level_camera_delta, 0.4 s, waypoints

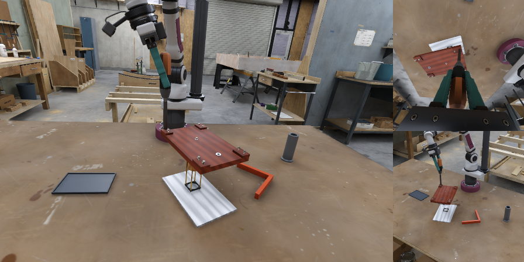R -76 93 554, 35 93 7, -19 0 98, 29. Camera 407, 3 38 92, 100 -7 0

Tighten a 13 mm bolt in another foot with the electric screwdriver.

R498498501500500501471
